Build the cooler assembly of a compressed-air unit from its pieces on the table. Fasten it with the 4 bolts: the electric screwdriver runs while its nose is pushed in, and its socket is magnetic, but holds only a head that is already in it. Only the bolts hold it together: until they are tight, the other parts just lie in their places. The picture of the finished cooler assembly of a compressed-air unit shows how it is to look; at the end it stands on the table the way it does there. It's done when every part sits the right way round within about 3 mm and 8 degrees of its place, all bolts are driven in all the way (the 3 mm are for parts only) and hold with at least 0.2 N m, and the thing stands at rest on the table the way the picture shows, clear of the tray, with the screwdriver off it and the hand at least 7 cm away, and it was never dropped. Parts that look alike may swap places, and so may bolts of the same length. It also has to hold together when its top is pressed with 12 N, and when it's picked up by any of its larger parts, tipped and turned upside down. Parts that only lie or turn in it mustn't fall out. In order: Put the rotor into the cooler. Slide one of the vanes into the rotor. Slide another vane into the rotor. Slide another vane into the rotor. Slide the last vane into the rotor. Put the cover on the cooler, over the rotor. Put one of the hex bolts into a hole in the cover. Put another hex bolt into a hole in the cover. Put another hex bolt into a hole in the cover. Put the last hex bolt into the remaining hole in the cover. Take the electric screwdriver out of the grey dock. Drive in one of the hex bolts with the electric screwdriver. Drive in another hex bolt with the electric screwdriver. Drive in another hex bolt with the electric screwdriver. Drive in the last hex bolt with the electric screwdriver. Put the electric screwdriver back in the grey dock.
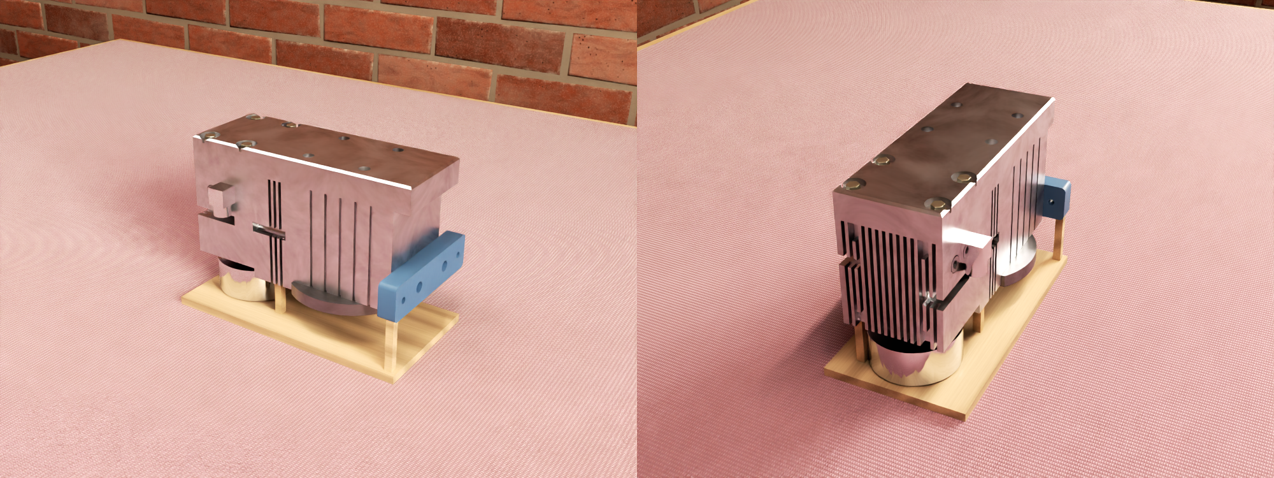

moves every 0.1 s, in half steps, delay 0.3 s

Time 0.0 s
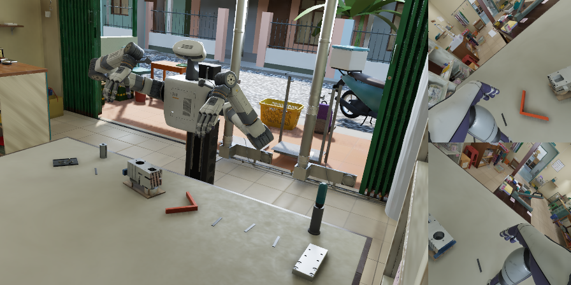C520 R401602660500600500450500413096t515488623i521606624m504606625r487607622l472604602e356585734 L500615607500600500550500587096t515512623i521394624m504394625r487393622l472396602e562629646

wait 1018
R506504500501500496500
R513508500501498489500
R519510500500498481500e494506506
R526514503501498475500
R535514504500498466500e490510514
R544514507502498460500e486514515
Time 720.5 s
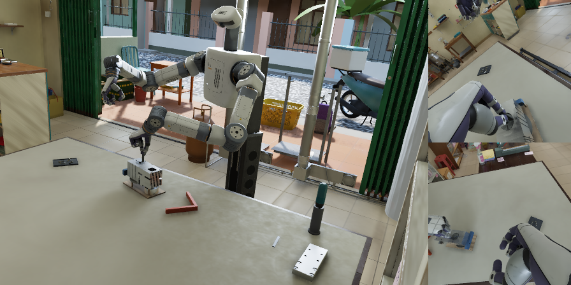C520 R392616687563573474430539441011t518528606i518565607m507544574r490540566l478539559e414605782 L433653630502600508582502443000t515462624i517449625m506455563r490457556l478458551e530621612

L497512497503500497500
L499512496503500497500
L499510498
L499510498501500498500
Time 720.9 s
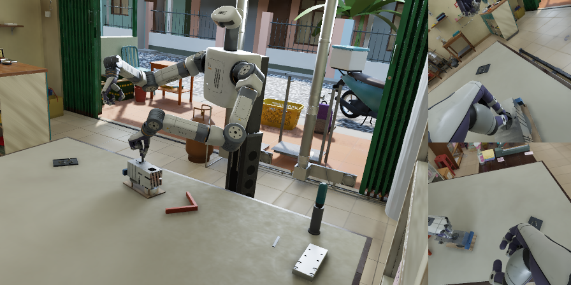C520 R392616687563573474430540441011t518528606i518565607m507544574r490540566l478539559e414605782 L433656629505599510582502443000t515462624i517449625m506455563r490457556l478458551e528622613

L499512498
L500510500502500499500
L500510500
L500508500500500500500
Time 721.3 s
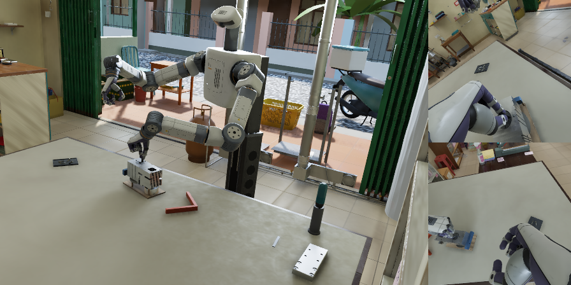C520 R392616687563573473430539441011t518528606i518565607m507544574r490540566l478539559e414605782 L432658629507599512582501443000t515462624i517449625m506455563r490457556l478458551e527622613

L501510502497500503500
L503510503494500506500
L503510503494500506500
L504506505494500506500
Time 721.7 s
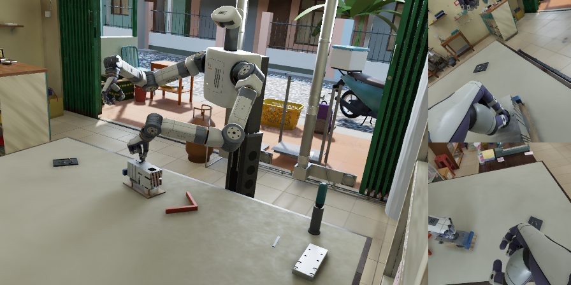C520 R392616687563573473430539441011t518528606i518565607m507544574r490540566l478539559e414605782 L432660629507599512582502443000t515462624i517449625m506455563r490457556l478458551e527623614

L503504503i501507497
hold
hold
hold
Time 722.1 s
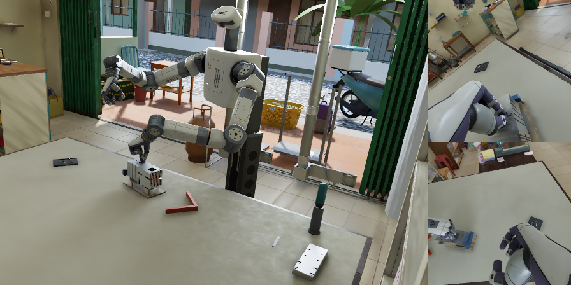C520 R392616687563573473430540441011t518528606i518565607m507544574r490540566l478539559e414605782 L433662630502600507582503443000t515462624i517449625m506455563r490457556l478458551e530624614

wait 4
Lt502491498i501504499
Lt500499500i500501500
Lt500502500i500498501
Lt500504500i499497501
Lt500508500i499492501m500500502r500501501l500501501
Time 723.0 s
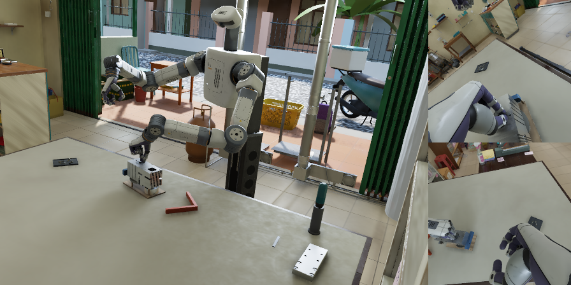C520 R392616687563573473430539441011t518528606i518565607m507544574r490540566l478539559e414605782 L433662630502600507582503443000t515461624i517449626m506455563r490457556l478458551e530624614

Lt500511500i498485501m500501506r500501502
Lt501511500i499489499m500500505r500502506l500501504
Lt500509499i499491498m500499504r500501504
Lt500503500m500499503l501501506
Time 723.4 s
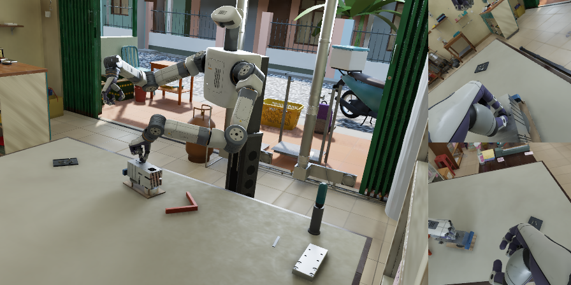C520 R392616687563573473430539441011t518528606i518565607m507544574r490540566l478539559e414605782 L433662630502600507582503443000t515465624i516446626m506455563r490457556l478459551e530624614

Li500501500m500500502r500502503l500500503
Lt500500501i500504501m500500502r500502503l500500503
Lt500499501m500500502r500501503
Ll501501502
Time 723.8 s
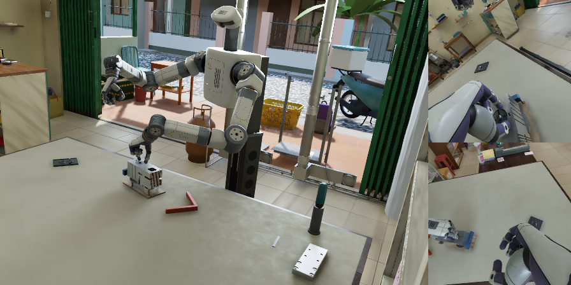C520 R392616687563573473430540441011t518528606i518565607m507544574r490540566l478539559e414605782 L433662630502600507582503443015t515475624i515434624m506455570r490459561l478460557e530624614

Lt500498500r500499502
Lm500501501
hold
Lt499498500m500501501
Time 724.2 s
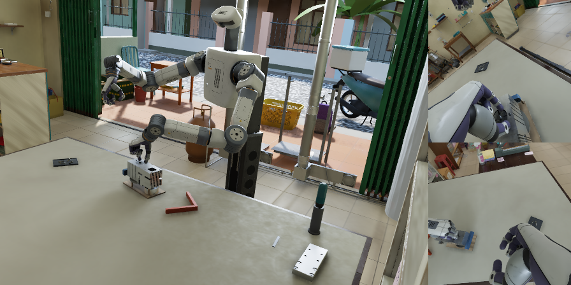C520 R392616687563573473430539441011t518528606i518565607m507544574r490540566l478539559e414605782 L433661630502600507582502443012t515474625i515438625m506455572r490461565l479461559e530624614

Lm500501501
Lt499498500
Lt499497500
L500500500t500500499i500498500
L500490500
L500478500t500502499i500497500
L499462498t500499500
L500456500t500498501
L499458502
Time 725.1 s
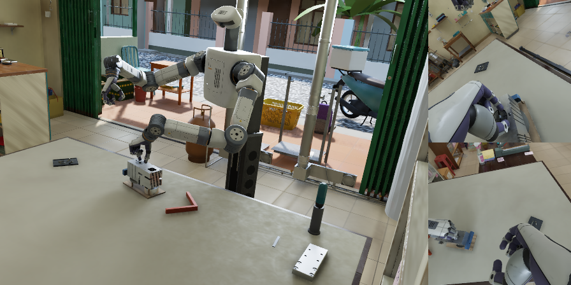C520 R392616687563573474430540441011t518528606i518565607m507544574r490540566l478539559e414605782 L433660630502600507582502443011t515473624i516437625m507457574r490460566l479461559e530623613

L499468502
Lt500499500
L500494500
hold
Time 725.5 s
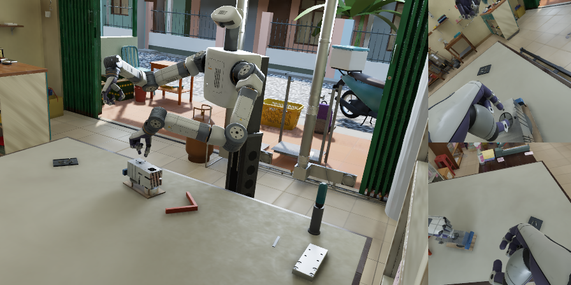C520 R392616687563573473430539441011t518528606i518565607m507544574r490540566l478539559e414605782 L433652630502600507582503443010t515471625i516436625m507457574r490460566l479461559e530621612

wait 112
B500500502
B500500512
B500500528
B499501546
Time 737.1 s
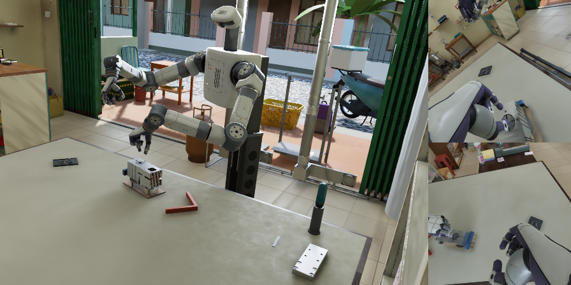C520 R392616687563573474430540441011t518528606i518565607m507544574r490540566l478539559e414605782 L433651630502600507582503443010t515471625i516436625m507457574r490460566l479461559e529621612

B499501557
B500501561
B500501556
B499501545
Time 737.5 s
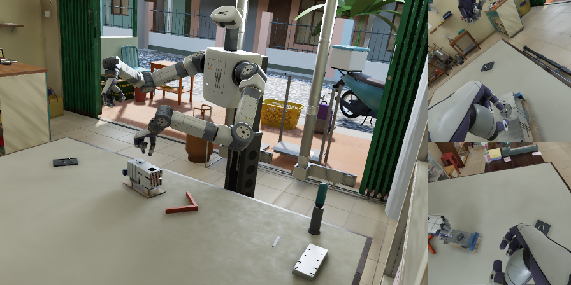C520 R397616674566572480436540434011t518528606i518565607m507544574r490540566l478539559e409605767 L444651621501600507587502451010t515471625i516436625m507457574r490460566l479461559e544621612

B500500528
hold
hold
hold
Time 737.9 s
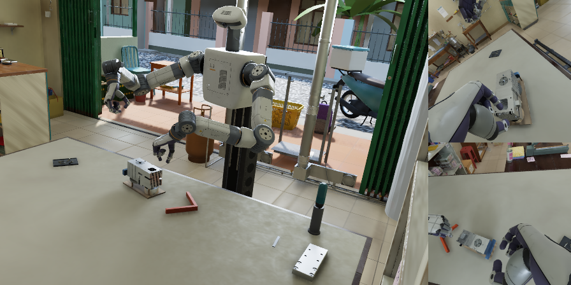C520 R409616653568573490447540425011t518528606i518565607m507544574r490540566l478539559e406605750 L463651608500600508594503465010t515471625i516436625m507457574r490460566l479461559e561621614

L500500500
hold
hold
hold
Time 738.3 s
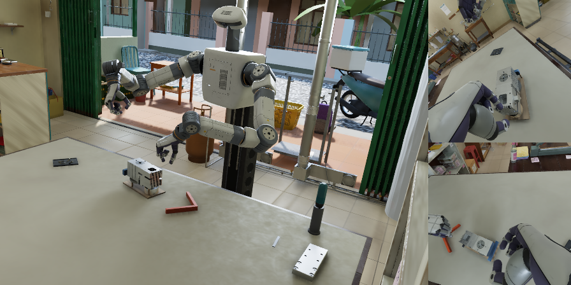C520 R409616652568573490447540425011t518528606i518565607m507544574r490540566l478539559e405605750 L463651608500600508594503465010t515471625i516436625m507457574r490460566l479461559e561621614

hold
hold
hold
hold
